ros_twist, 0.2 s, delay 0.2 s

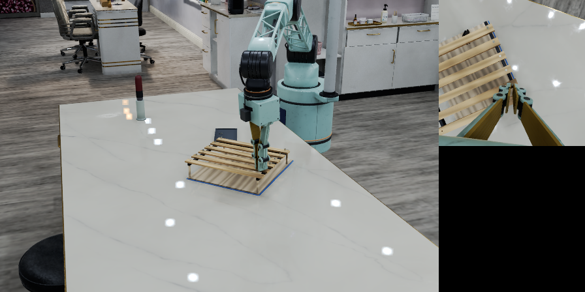R 564 863 95, -8 -5 -100, -24 97 -3, 6. Base. Camera 1115 2313 786, -25 -89 -38, -96 28 -1

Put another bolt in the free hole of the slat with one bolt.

twist: {linear: {x: 0.000, y: 0.000, z: -0.007}, angular: {x: 0.00, y: 0.00, z: 0.00}}
gripper: {position: 0.006}
cmd_vel: {linear: {x: 0.000, y: 0.000}, angular: {z: 0.00}}
